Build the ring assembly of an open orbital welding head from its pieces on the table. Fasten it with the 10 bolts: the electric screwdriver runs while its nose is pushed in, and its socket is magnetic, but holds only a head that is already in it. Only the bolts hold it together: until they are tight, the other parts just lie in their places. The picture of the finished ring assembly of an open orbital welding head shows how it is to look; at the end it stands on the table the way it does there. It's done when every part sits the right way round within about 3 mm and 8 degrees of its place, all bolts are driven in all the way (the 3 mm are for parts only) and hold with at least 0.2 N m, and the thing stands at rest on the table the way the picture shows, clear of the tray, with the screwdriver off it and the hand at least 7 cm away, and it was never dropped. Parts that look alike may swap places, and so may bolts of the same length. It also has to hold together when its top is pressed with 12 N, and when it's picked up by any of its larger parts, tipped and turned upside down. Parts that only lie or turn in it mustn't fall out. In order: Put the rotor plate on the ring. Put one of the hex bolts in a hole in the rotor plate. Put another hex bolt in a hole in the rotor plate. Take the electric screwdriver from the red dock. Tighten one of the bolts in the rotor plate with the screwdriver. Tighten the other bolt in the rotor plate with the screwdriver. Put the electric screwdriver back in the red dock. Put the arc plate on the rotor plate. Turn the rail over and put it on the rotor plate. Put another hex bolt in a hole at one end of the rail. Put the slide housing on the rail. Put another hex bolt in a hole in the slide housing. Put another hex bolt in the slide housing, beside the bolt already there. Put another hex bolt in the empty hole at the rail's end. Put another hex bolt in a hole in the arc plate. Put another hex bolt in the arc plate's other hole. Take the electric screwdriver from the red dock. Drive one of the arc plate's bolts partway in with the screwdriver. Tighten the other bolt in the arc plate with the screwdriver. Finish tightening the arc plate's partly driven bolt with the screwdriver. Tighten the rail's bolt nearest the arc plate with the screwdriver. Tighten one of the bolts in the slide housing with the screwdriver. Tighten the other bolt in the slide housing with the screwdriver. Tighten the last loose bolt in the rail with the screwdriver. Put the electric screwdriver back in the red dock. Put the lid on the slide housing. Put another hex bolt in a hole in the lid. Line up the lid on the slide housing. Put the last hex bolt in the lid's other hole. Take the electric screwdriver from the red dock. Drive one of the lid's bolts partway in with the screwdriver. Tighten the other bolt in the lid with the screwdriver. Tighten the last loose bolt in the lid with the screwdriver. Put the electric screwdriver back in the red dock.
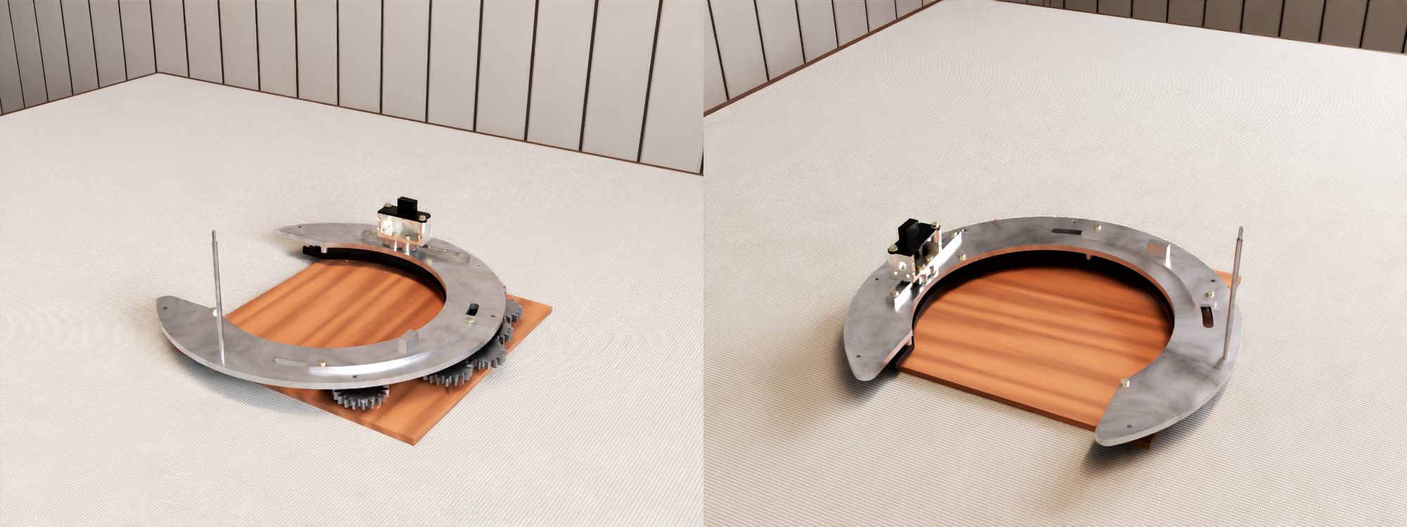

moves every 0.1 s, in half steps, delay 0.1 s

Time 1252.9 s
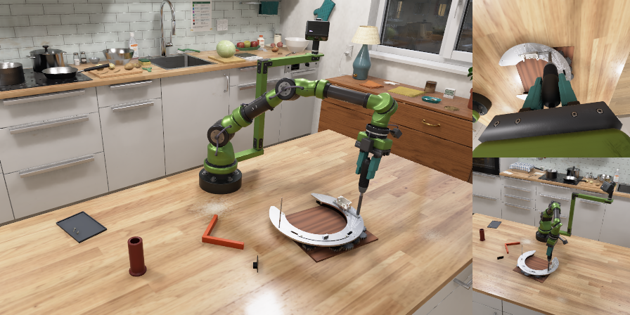C525 R604637522488599491560500420031e545581568

hold
R500508500
hold
R498508500
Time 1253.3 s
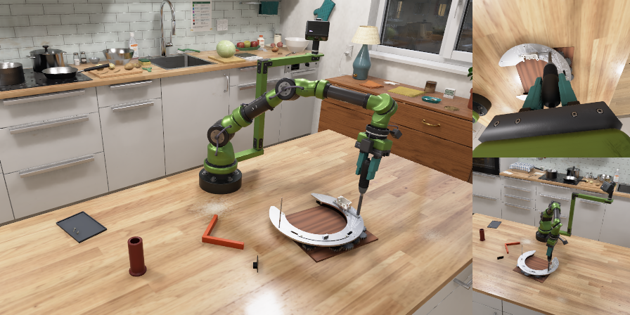C525 R604637522488599491560500420031e545581568

R500508500
hold
hold
R500508500
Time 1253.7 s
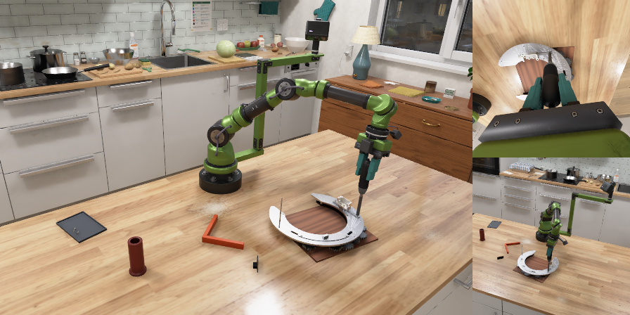C525 R604638522488599491560500420031e545581568

hold
R500508500
R500508500
R500510500
